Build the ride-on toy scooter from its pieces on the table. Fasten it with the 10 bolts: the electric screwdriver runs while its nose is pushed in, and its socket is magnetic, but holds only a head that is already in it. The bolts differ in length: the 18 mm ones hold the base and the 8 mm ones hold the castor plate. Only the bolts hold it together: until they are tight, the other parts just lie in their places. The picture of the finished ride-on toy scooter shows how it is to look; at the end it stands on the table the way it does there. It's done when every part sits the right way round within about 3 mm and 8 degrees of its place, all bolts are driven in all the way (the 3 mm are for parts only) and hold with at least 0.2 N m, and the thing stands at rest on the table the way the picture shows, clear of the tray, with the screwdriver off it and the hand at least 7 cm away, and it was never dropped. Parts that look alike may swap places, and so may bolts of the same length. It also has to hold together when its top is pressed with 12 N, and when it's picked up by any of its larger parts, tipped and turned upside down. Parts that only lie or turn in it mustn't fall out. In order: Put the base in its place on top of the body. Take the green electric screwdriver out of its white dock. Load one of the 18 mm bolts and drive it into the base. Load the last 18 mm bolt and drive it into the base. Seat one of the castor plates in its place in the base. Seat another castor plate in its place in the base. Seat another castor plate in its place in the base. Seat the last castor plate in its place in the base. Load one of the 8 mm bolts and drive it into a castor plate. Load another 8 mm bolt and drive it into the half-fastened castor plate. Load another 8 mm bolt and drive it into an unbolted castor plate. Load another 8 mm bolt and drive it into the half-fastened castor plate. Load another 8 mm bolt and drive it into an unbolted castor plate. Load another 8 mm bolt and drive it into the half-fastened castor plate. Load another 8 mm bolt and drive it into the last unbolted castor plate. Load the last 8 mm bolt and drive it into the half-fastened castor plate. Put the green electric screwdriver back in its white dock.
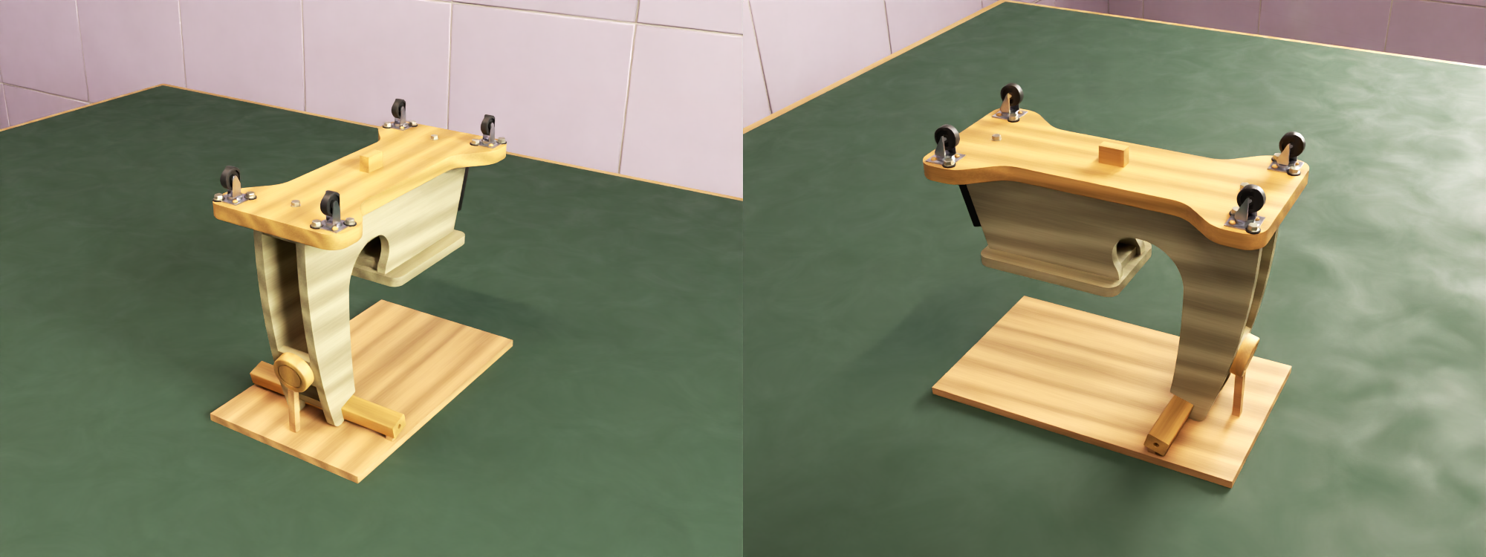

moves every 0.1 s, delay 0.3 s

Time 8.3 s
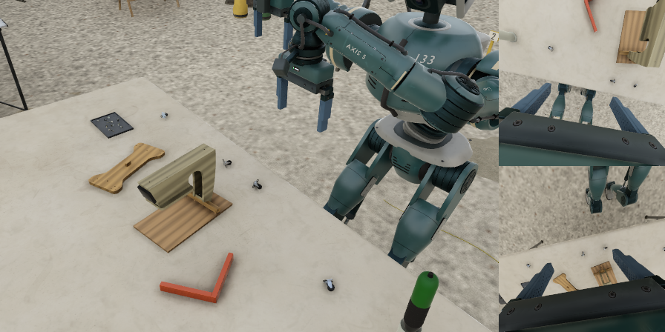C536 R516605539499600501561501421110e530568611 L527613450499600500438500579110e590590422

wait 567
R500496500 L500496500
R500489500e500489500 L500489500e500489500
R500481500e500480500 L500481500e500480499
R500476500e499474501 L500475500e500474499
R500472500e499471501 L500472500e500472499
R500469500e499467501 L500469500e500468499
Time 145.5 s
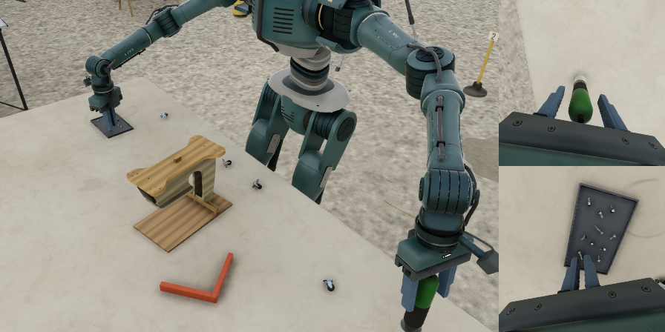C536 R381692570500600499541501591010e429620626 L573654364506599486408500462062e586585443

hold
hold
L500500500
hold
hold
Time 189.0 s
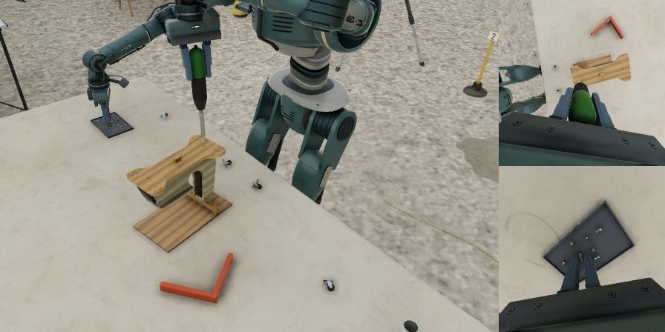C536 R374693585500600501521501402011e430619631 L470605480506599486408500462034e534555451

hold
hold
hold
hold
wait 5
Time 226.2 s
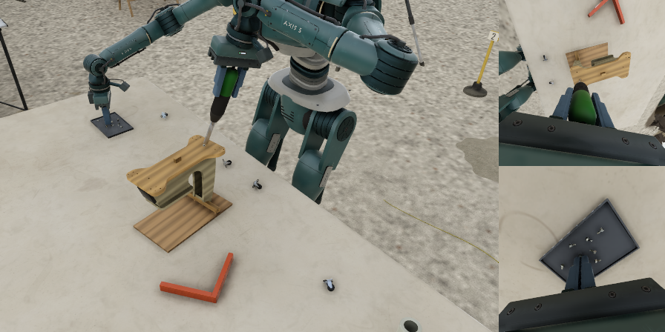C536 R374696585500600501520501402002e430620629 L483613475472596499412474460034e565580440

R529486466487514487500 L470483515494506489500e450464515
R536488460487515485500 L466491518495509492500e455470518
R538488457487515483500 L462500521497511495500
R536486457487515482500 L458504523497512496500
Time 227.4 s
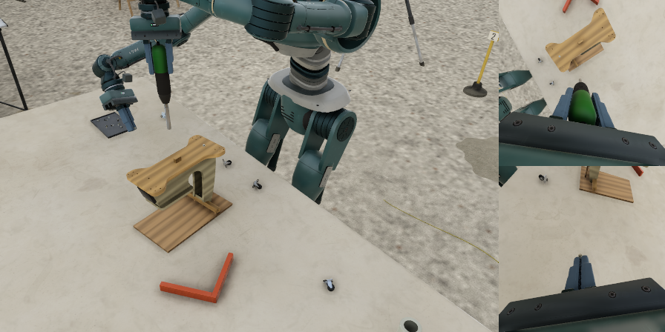C536 R410677540543573447454467418002e435629627 L444610496501599485400500494034e510564464

R535485461493508476500
R535486461493507476500
R534486461493506476500 L500499500
R533486462494505477500
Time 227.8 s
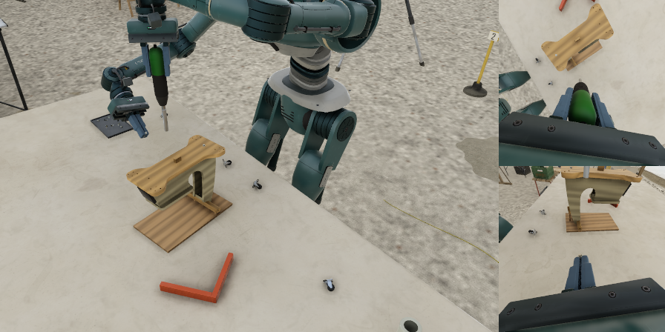C536 R426670520555546430431478431002e442638617 L443611497500599485400500495034e508565466

R531488463495504479500
R527490469496502485500
R518494480498501493500
R510497490
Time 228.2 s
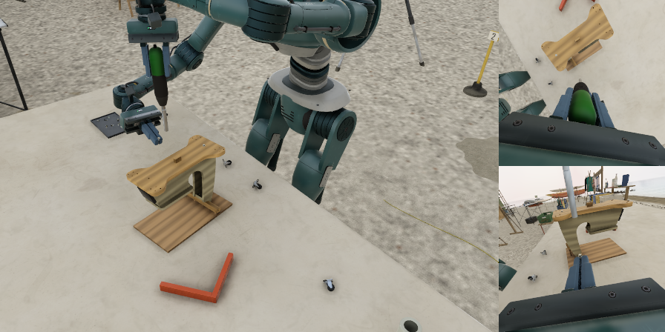C536 R438665505560522423422495437002e447643609 L443611496500599485400500495034e508565466

R504499496
hold
hold
hold
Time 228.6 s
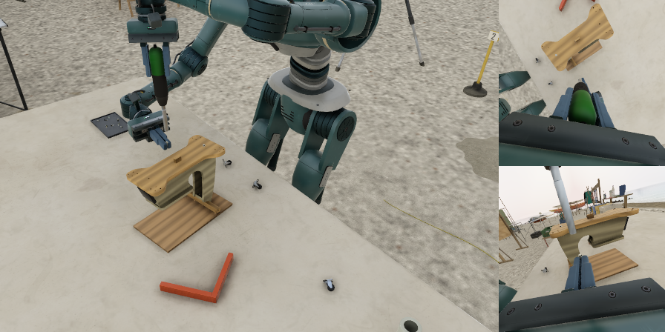C536 R445663497561513422421501438002e452646603 L443611496500599485400500495034e508565466

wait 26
R501496500
R502491499
R502487498
R502483499
R501484500
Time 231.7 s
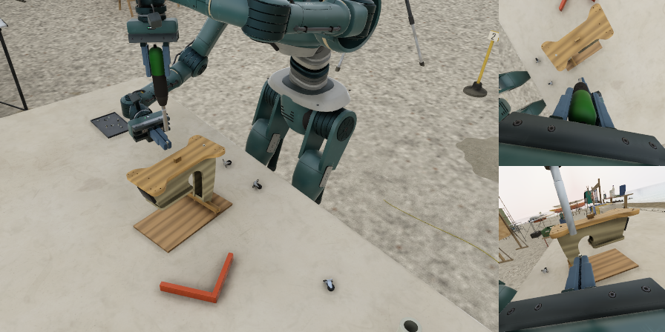C536 R445662497561514422421500438002e452646603 L443611496500599485400500495034e508565466

R500488500
hold
R500497500
hold
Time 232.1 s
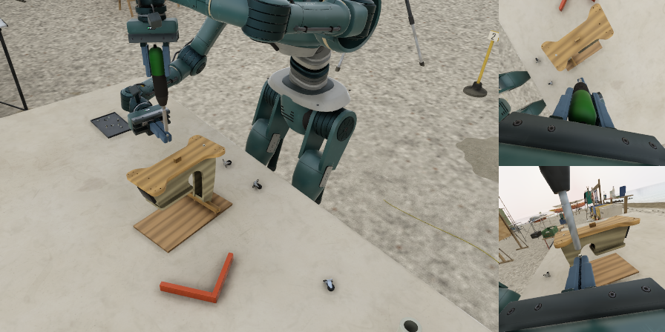C536 R445656497561514422421500438002e450645604 L443611496500599485400500495034e508565466

hold
hold
hold
hold
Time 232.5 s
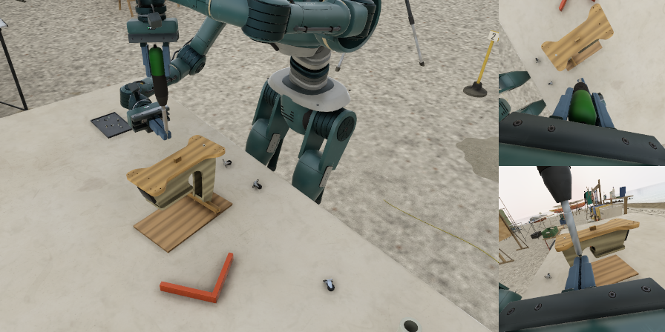C536 R445654497561514422421500438002e450645604 L443611496500599485400500495034e508565466

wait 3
R501498500
R501497500
R500497501
R500496501
R500495500
R500494500
R499494500
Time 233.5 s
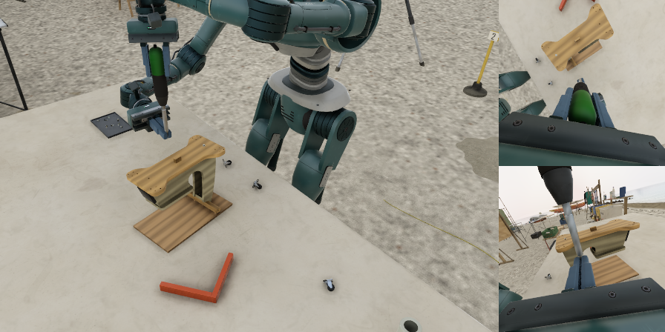C536 R446653497561514422421500438002e450645605 L443611496500599485400500495034e508565466

R500493500
R500493500
R500494499
hold
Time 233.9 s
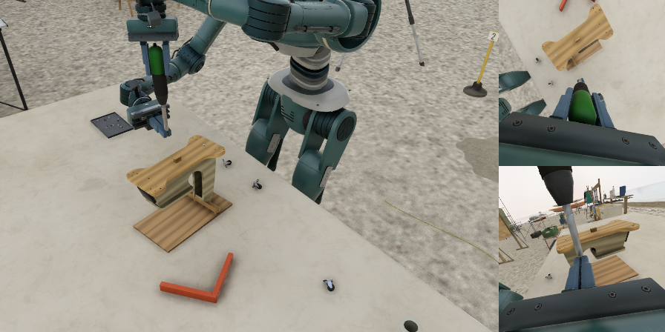C536 R446652497561515422421500438002e449645605 L443610497500599485400500495034e508565466

R501497500
hold
R501499500 L500503500500501500500
R501502500
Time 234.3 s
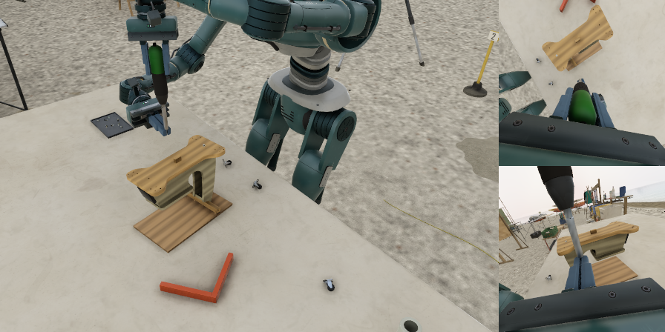C536 R445651497561515422421500439002e449644605 L443610496501599484400500495034e508564466

R501503500
hold
hold
hold
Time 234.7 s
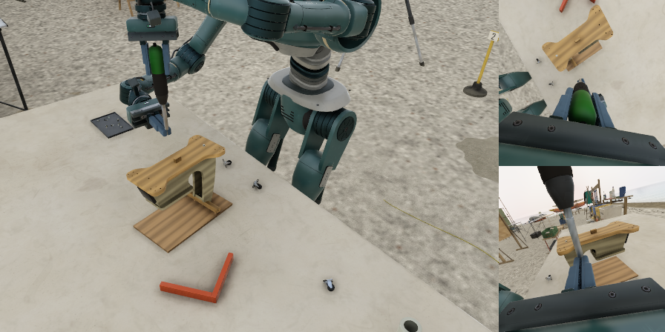C536 R446651497561514422421500439002e449644605 L443610497501599484400500496034e508564466

hold
hold
hold
hold
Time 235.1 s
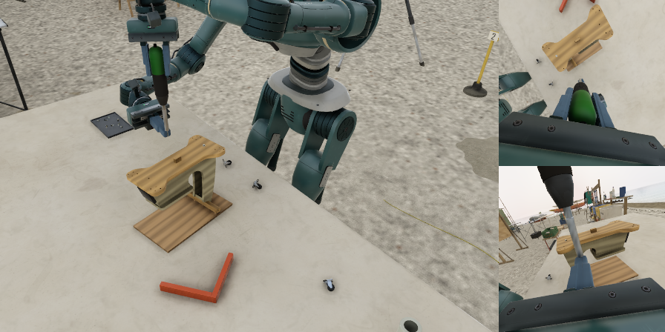C536 R446652497561514422421500438000e449645605 L443611497501599484400500496034e508565466

R501499500500500500515
hold
hold
hold
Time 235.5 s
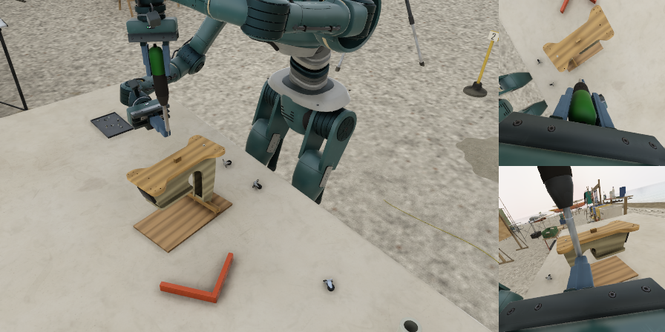C536 R446652497561514422421500439000e449645605 L443611496502599484400502496034e508565466

hold
R498502502
R496502505
R494502506
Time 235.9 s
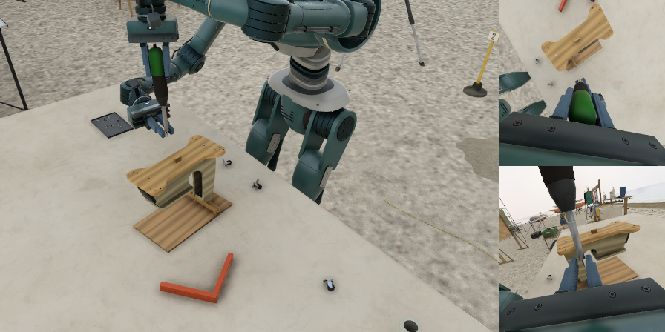C536 R446652497561514422421500438015e449645605 L443611496501599484400500496034e508565466

R494502506
R496502505
hold
hold
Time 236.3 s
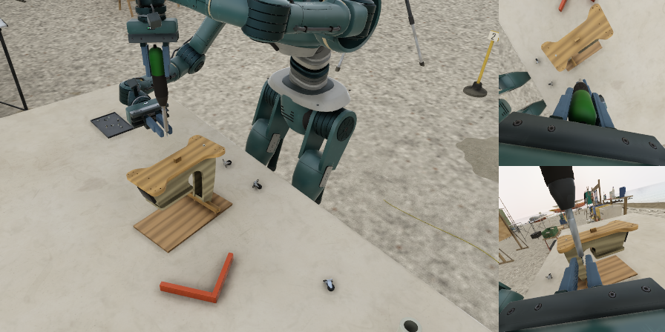C536 R444652499561514422421500438015e449644606 L443611496501599484400500496034e508565466

hold
hold
hold
hold
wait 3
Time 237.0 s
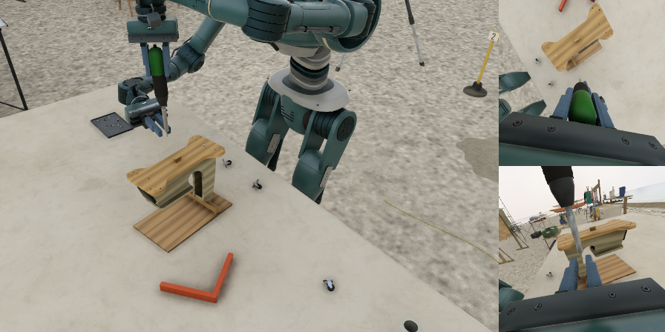C536 R443653500561514422421500438015e449644607 L443611496501599484400500496034e508565466

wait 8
R499500502 L500497500
R495500506 L500492499
R488500513 L499487493
R481499522 L497483480
R479498525 L497482466
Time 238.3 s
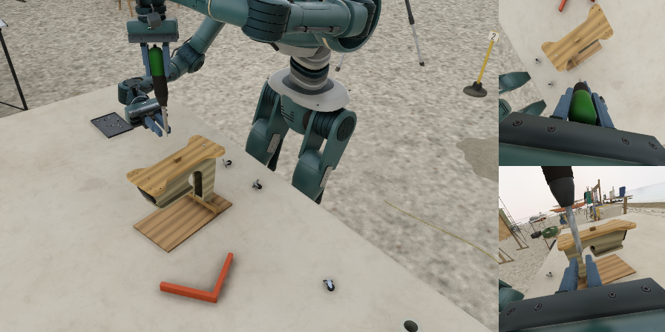C536 R443653500561514422421500438015e449644607 L443611496501599484400500496034e508565466

R484499521 L498483456
R491499513 L499486451
R496499506 L499492451
L499496451500500500500
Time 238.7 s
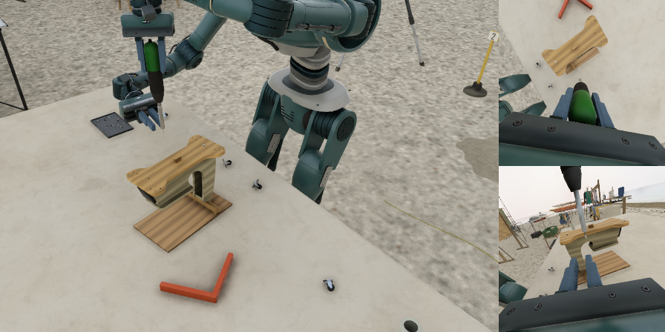C536 R437652508561514422421500439015e447643612 L442605489501599485400500496034e510563465

L498499451e505499496
Re503502498 L498500452
L499500455
L500503463500500500500
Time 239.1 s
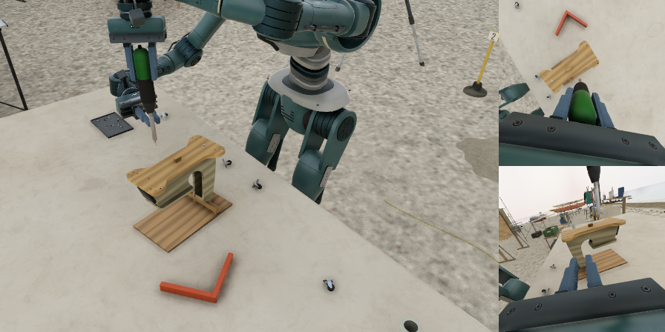C536 R434652511561514422421500438015e446642614 L441601468501599485400500496034e514562461

L500507479
L500508493
L500505500
hold
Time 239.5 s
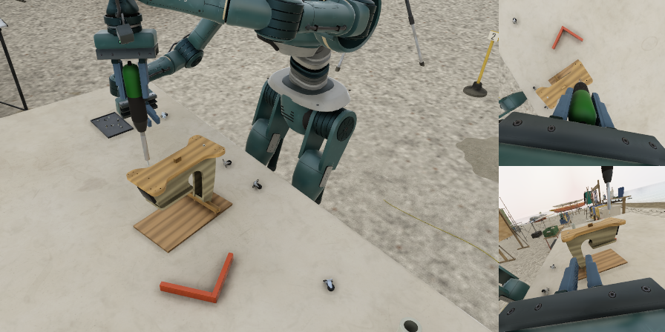C536 R434652511561514422421500439015e447643614 L440602449501599486400500496034e514563461

hold
hold
hold
hold
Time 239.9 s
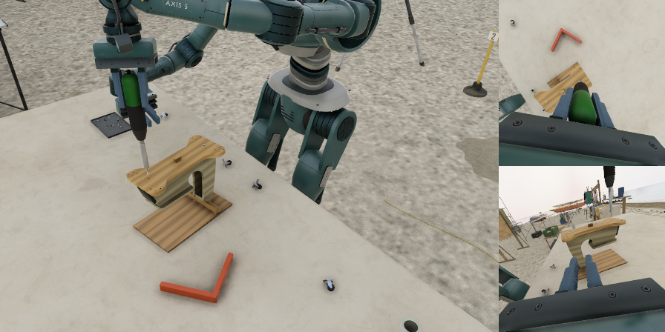C536 R434652511561514422421500438015e447643614 L440605447501599485400500496034e514564460

hold
hold
hold
hold
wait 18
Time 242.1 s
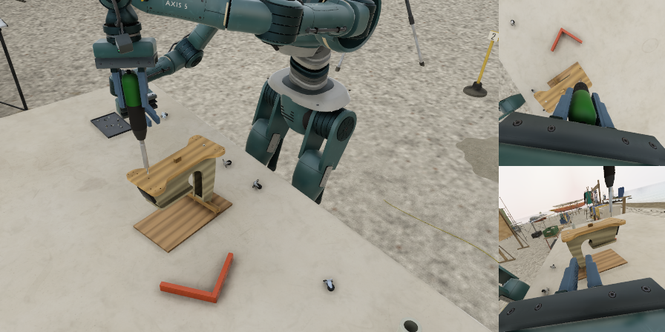C536 R434652511561514422421500438015e447643614 L440605447501599485400500496034e514564461

hold
hold
hold
hold
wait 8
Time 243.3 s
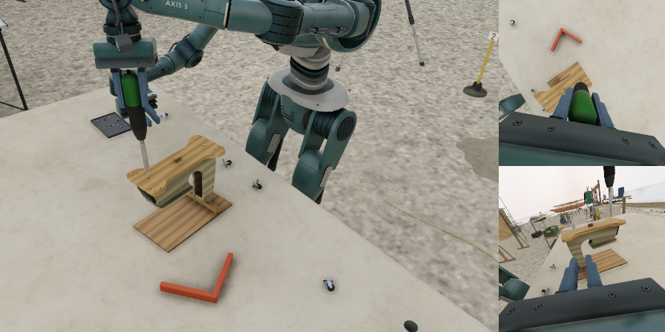C536 R434652511561514422421500438015e447643614 L440605447501599485400500496034e514564461

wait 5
L500500500
L500502500
L500504500
L500504500
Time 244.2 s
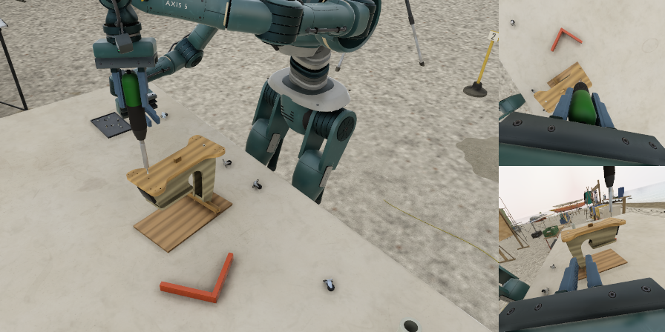C536 R434652511561514422421500438015e447643614 L440605447501599485400500496034e514564461

L500504501
L500504501
L500505500
L501505499
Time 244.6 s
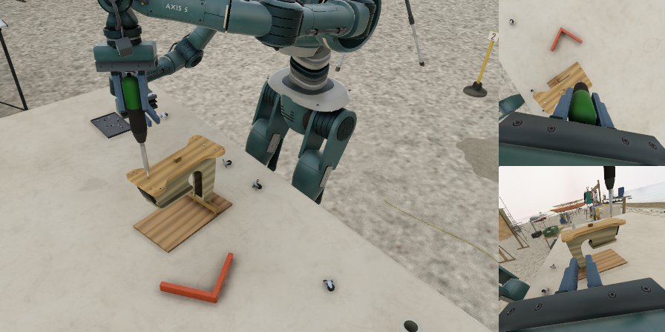C536 R434652511561514422421500438015e447643614 L440607447501599485400500496034e514565460

L501505500
L500504500
L500504500
L500504500
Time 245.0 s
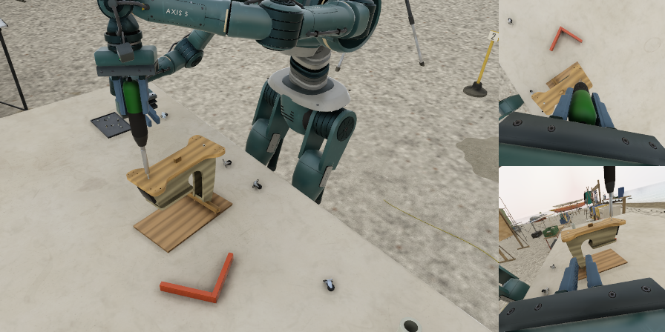C536 R434652511561514422421500438015e447643614 L440609447501599485400501496034e514567460

L500504501
L500499500
hold
hold
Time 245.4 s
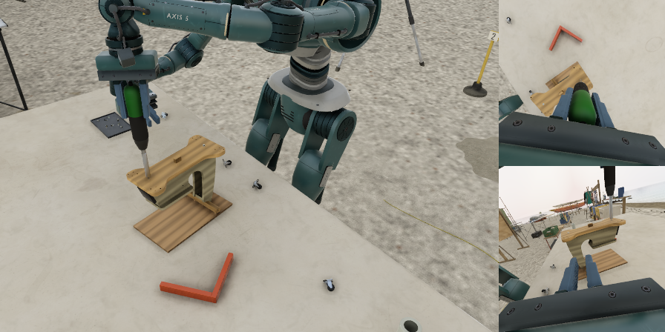C536 R434652511561514422421500438015e447643614 L440611447501599485400500496034e514568459

hold
hold
hold
hold
